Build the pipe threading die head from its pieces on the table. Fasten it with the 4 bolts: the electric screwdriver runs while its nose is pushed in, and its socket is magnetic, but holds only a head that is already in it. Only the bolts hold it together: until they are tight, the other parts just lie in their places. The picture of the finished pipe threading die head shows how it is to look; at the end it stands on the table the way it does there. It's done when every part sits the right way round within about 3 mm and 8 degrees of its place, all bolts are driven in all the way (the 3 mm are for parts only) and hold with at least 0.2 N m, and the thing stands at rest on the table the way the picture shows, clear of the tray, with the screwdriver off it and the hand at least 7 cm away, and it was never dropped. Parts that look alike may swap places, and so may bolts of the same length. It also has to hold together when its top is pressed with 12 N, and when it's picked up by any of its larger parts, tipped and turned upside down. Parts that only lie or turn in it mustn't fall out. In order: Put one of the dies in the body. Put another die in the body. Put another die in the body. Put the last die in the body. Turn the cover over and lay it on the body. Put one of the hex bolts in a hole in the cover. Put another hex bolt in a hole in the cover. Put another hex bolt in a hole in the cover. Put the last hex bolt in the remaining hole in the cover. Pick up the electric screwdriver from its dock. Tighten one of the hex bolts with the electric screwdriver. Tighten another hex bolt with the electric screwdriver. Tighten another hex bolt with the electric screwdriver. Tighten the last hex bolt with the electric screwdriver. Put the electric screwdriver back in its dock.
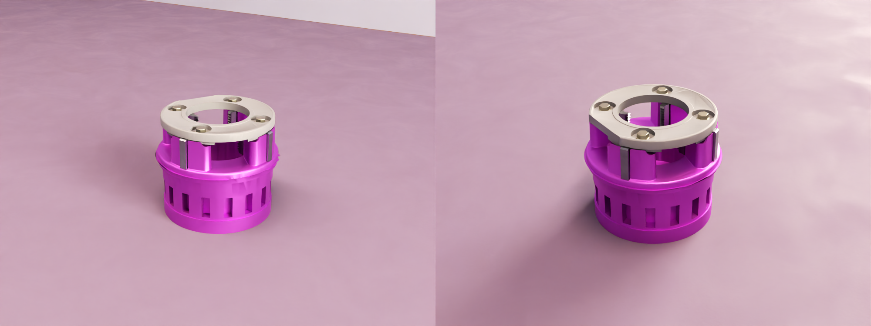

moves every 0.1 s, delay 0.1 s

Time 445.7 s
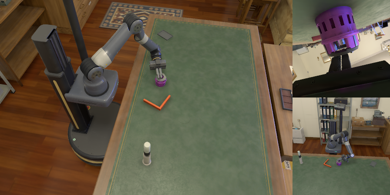C554 R523783494512521403599498512006e480698526

R500501499
hold
hold
hold
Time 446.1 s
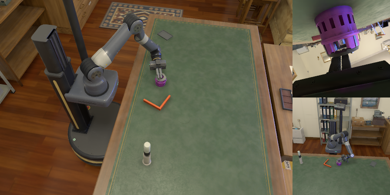C554 R523783494512520403599499512006e480698526

hold
hold
hold
hold
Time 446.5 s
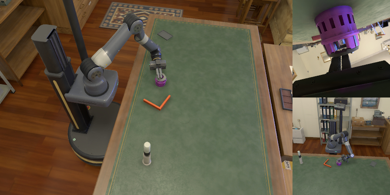C554 R523783494512520403599499512006e480698526

hold
hold
R499500500
R499499500
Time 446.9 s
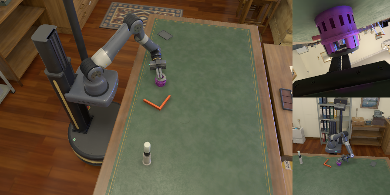C554 R523783494512520403599499512006e480698526

hold
R499500498
R500500497
R501500498
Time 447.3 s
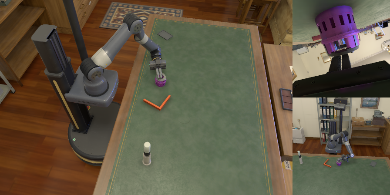C554 R522783494512521403599499512006e480698526

R501500500
R501501501
R500500501
R498500501
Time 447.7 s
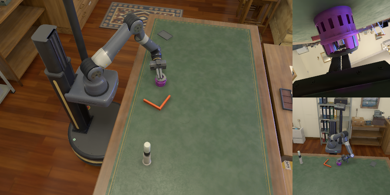C554 R523783494512520403599499512006e480698526

R497500501
R497500499
R498500497
R499500496
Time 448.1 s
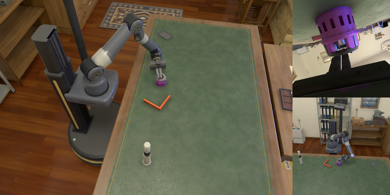C554 R523783494512521403599498512006e480698526

R500500496
R502500498
R502500501
hold
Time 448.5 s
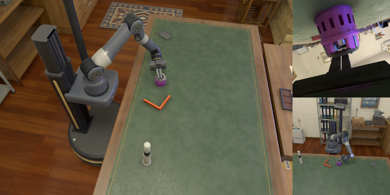C554 R523783494512521403599499512006e480698526

R499500501
R498501500
R498501499
hold
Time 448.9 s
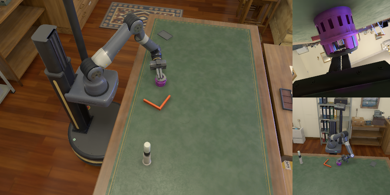C554 R523783494512520403599499512006e480698526

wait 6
R499500499
R499500498
R499499498
R500500499
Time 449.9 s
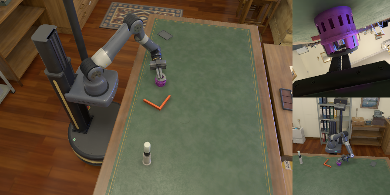C554 R523783494512521403599499512006e480698526

R500500500
R500500501
R499500501
R497500501
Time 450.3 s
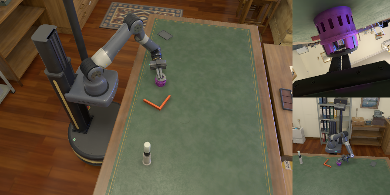C554 R523783494512521403599499512006e480698526

R497500499
R497500497
R499500496
R500500496
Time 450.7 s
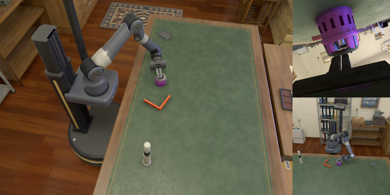C554 R522783494512521403599498512006e480698526

R502500498
R502500500
R501500501
R499500502
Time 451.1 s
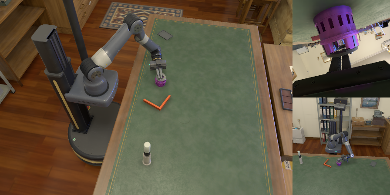C554 R523783494512521403599499512006e480698526

R498500502
R496500501
R497500499
R499500498
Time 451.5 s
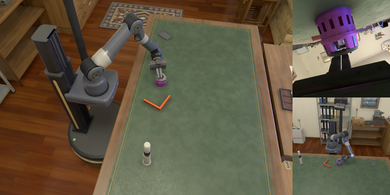C554 R523783495512521403599499512006e480698526

R501501497
hold
hold
hold
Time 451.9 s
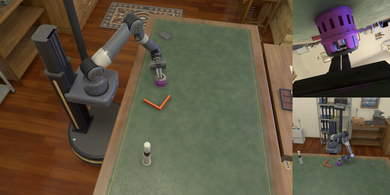C554 R523783494512520403599499512006e480698526

hold
hold
hold
hold
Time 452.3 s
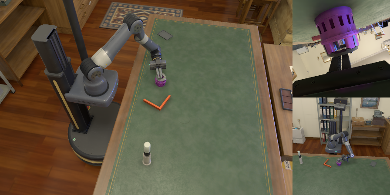C554 R523783494512520403599499512006e480698526

hold
R499500498
R499498498
R499495498
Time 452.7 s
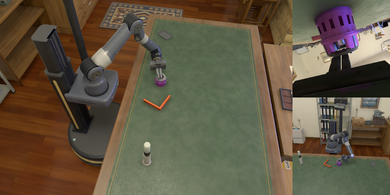C554 R523783494512521403599499512006e480698526

R499492499
R499491499
R499492499
R500494500
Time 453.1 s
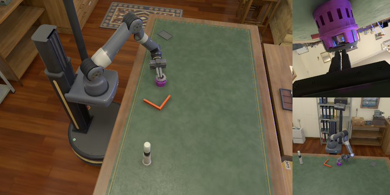C554 R523780494512521403599499512006e479696525

R500497500
hold
R499499499
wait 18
R499501499
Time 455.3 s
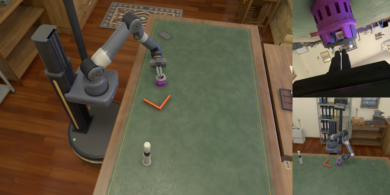C554 R523779494512521403599499512006e478695525

R500504499
R500505499
R500505499
R499505499
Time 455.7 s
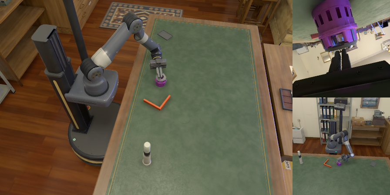C554 R523781494512521403599499512006e479696525

R499505500
R499503500
hold
R500500499
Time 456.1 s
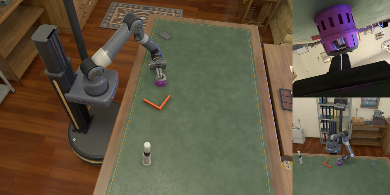C554 R523783494512521403599499512006e480698526

R500500499
hold
R499500500
R498501500
hold
R498500498
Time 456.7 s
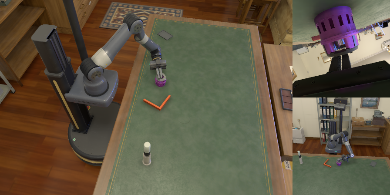C554 R523783494512521403599499512006e480698526

hold
R499500497500501500500
R500500497
R501501499
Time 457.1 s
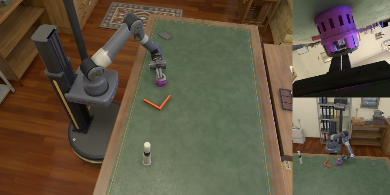C554 R523783494511520403599498511006e480698526

R501500501
R500500501
R498500501
R497500500501500500500
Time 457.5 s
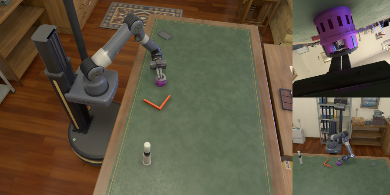C554 R523783494511520403599498511006e480698526

R497500499
R498500497
R499500496
R500500497
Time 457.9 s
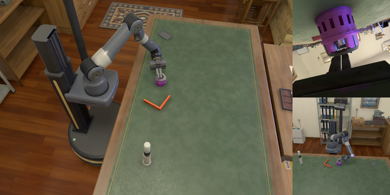C554 R522783494511521403599498511006e480698526

hold
R500501501
hold
R500501500
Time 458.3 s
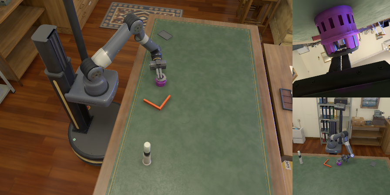C554 R523783494511520403599498511006e480698526

hold
hold
hold
hold
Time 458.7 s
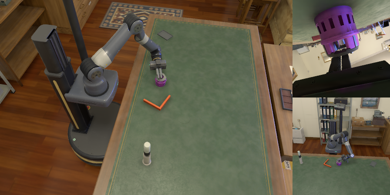C554 R523783494511520403599499511006e480698526

hold
hold
R500500500
R499499500
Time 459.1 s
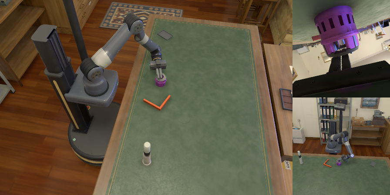C554 R523783494511520403599499511006e480698526

hold
R499500499
R499500498
R500500498
R501500498
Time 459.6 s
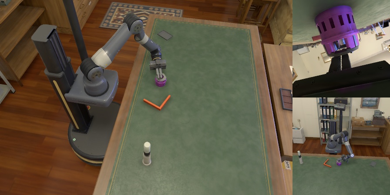C554 R522783494511521403599498511006e480698526

R501500500
R501500501
R499500502
R498500501
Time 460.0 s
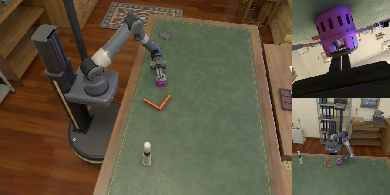C554 R523783494511521403599499511006e480698526

R497500499
R497500498
R498500497
R499500496
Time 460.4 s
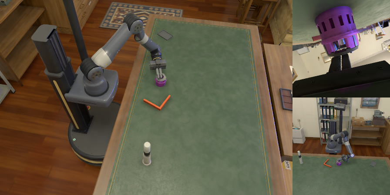C554 R523783494511521403599498511006e480698526

R501500496
R502500499
R502500501
R500500501
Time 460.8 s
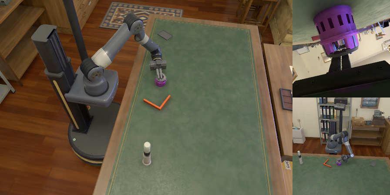C554 R523783494511521403599499511006e480698526

R498501500
hold
hold
hold
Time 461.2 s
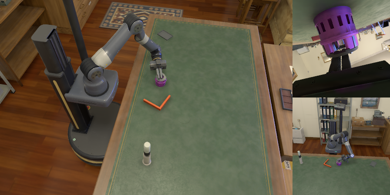C554 R523783494511520403599498511006e480698526

hold
hold
hold
hold
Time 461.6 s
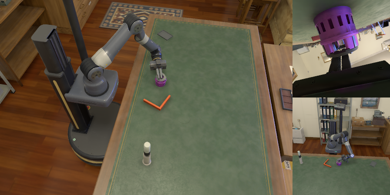C554 R523783494511520403599498511006e480698526

hold
hold
R499500499
R499499498
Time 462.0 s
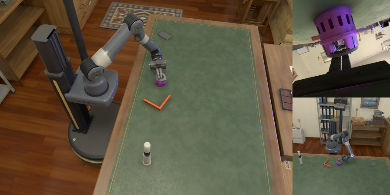C554 R523783494511520403599498511006e480698526

hold
R500500499
R501500500
R500500501
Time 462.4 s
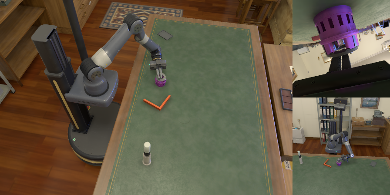C554 R523783494511521403599499511006e480698526

R499500502
R497500501
R497500500
R497500498
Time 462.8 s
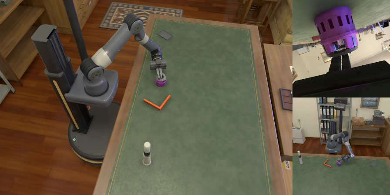C554 R523783494511521403599498511006e480698526

R498500497
R500500496
R501500496
R502500499
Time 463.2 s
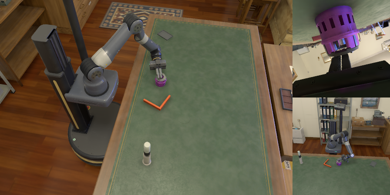C554 R523783494511521403599498511006e480698526

R502500501
R500500502
R498500503
R496500501
